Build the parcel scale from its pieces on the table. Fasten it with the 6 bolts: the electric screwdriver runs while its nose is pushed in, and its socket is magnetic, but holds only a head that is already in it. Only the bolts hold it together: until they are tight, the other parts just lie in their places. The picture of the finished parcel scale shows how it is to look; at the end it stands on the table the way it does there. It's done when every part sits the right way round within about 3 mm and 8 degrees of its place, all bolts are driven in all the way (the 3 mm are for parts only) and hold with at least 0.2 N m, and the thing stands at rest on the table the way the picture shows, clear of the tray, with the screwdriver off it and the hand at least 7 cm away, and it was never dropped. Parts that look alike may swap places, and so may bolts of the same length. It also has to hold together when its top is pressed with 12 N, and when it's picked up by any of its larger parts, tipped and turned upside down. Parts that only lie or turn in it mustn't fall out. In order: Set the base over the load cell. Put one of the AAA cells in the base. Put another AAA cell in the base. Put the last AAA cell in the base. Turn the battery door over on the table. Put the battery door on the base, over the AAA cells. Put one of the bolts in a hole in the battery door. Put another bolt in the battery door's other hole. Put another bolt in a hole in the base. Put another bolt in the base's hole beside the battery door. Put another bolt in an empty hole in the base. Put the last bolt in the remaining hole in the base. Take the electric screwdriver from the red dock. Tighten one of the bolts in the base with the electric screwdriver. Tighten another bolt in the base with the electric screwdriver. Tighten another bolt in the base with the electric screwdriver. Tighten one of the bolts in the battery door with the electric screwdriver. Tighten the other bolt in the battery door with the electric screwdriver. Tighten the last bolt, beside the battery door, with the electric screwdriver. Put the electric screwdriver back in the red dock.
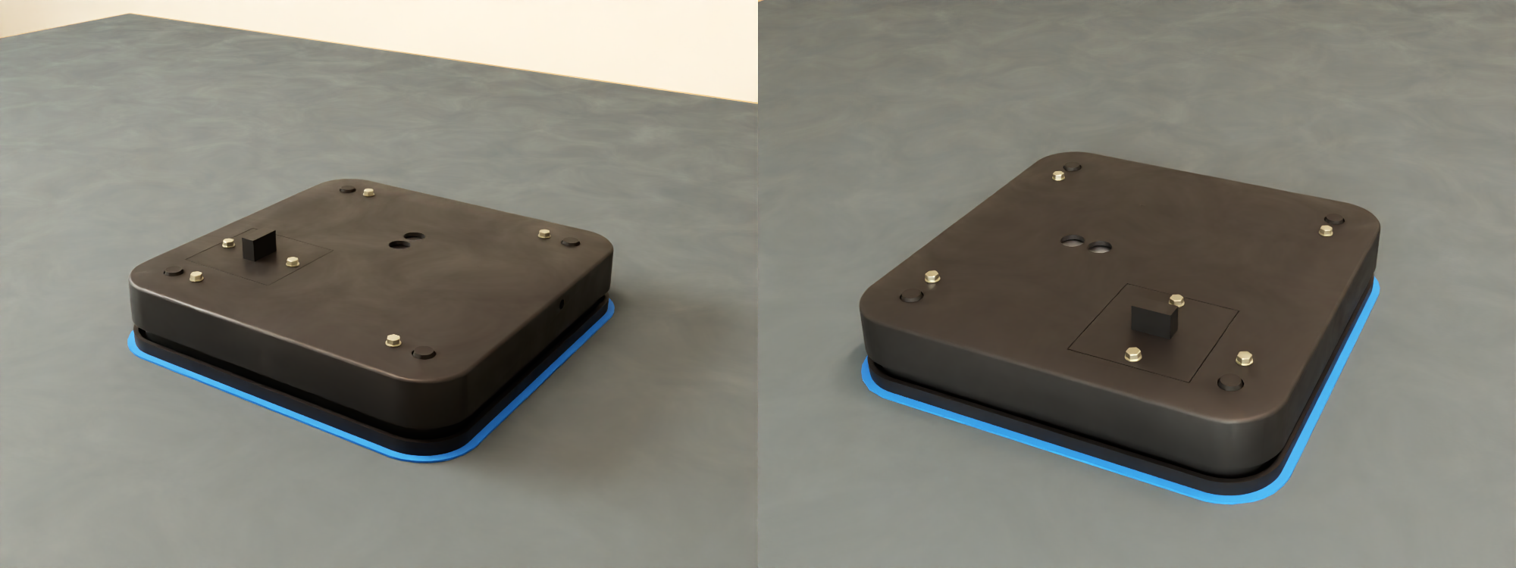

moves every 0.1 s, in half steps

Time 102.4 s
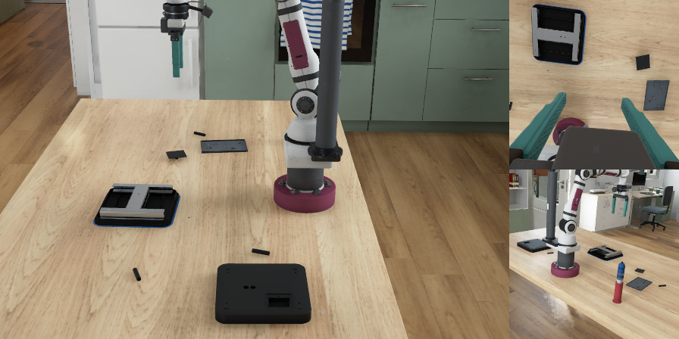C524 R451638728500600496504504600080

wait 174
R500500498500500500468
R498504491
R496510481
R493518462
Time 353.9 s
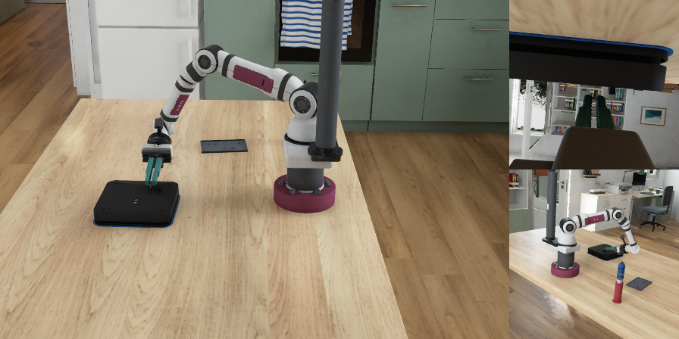C524 R435709699494527404600496493006

R500500500
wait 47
R500504498
R501510496
R500510498
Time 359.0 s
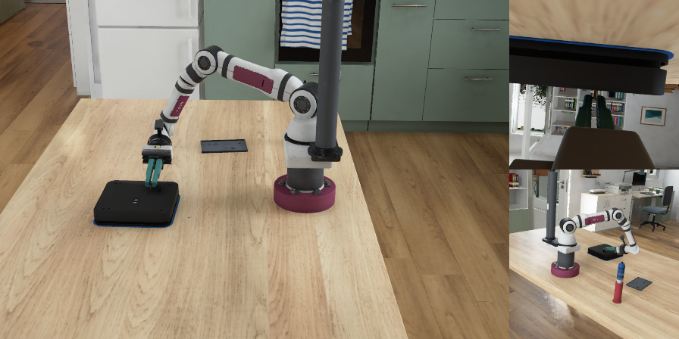C524 R435711698494527404600496493006

R500508500
R500506500
R500504500
R500502500
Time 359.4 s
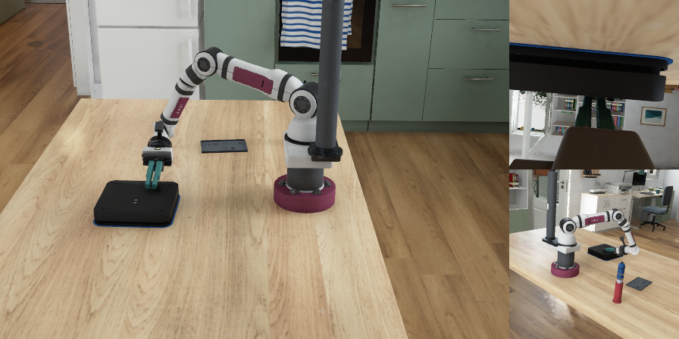C524 R435712698494527404600496493006

hold
hold
hold
hold
R500502500
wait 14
R500502500
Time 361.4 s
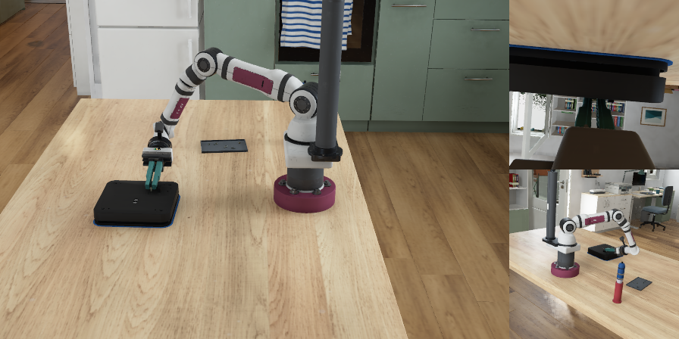C524 R435712698494527404600496493006

R500506500
R500506500
R500504500
hold
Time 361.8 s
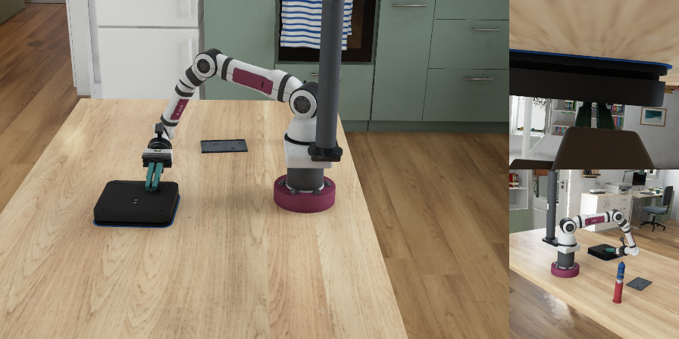C524 R435713698494527404600496493006

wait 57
R500500500500500500514
R500500500500500500505
hold
hold
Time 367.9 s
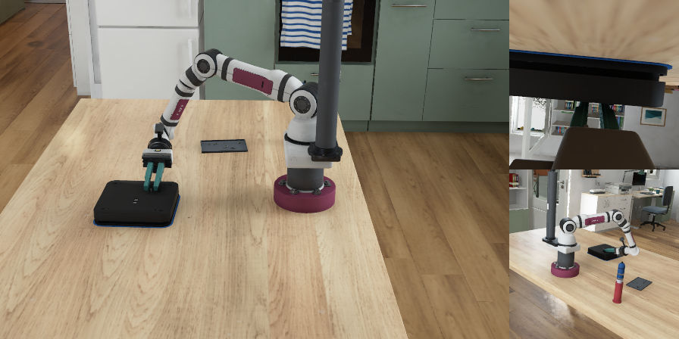C524 R435713698494527404600496493016

hold
R500494500
R500486500
R500476502
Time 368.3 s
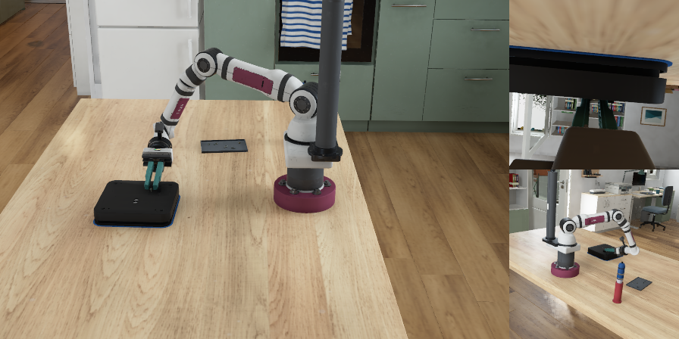C524 R435712698494527404600496493011

R503470507503498505500
R507470516508494512505
R512474531512490521500
R520486551520486531500
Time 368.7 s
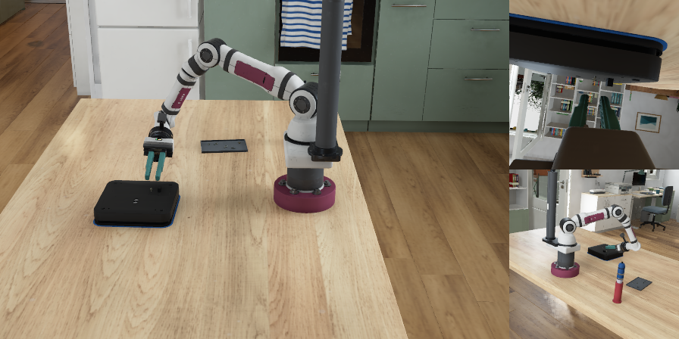C524 R437706702495532405600505496016

R525498570529480540497
R530508584535472548500
R534512595539466551500
R535514599539462551500
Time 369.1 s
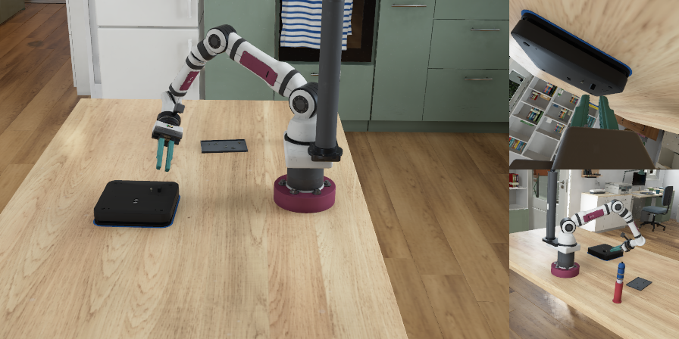C524 R442706718496552414592535517013

R535514601537458548500
R534512603538454544500
R534512603538452542500
R534512605539450539500
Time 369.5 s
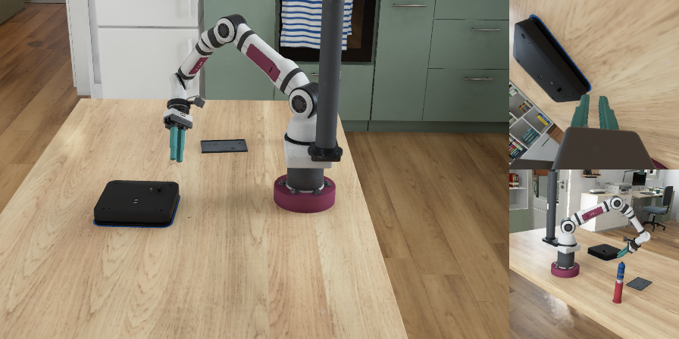C524 R448708739499572430566553553013

R534512605538448534500
R534510605538444532500
R532510604537442528500
R534510605536442524500
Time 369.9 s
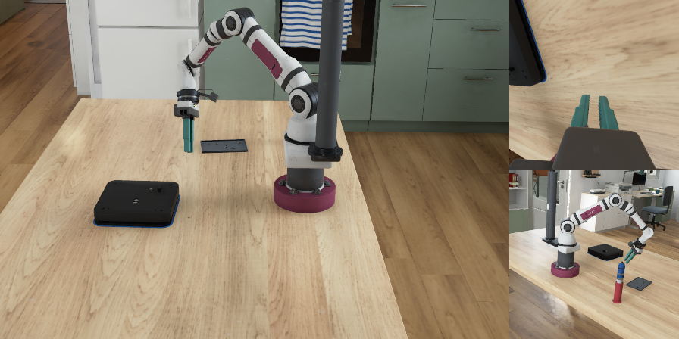C524 R455709759503587451527546584013

R534512605537442520500
R533512607535442517500
R533512607534440513500
R534512605535440509500
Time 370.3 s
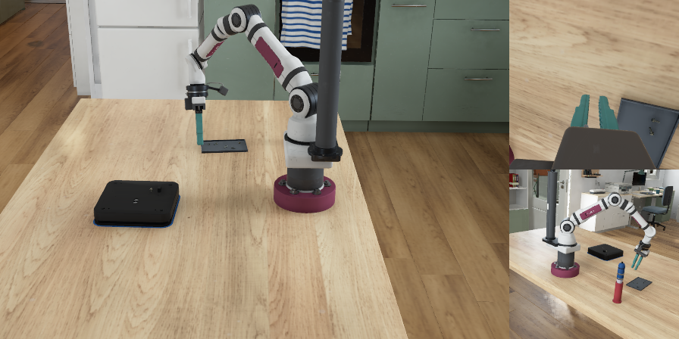C524 R462711780506597475485526595013

R531514600533442507500
R527512589530448502500
R524510574525458499500
R516508552518470500500
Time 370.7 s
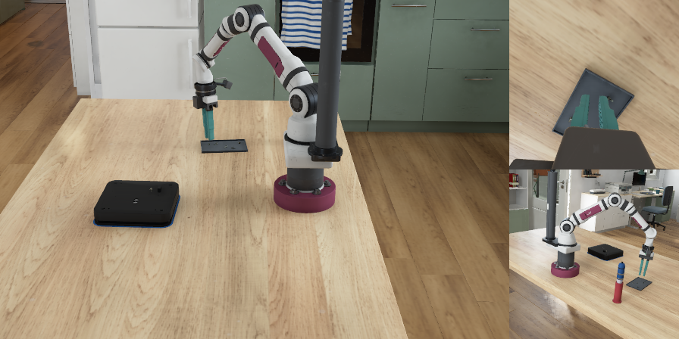C524 R468713797508600497451507587013

R508506532512482500500
R503502515506492499500
hold
hold
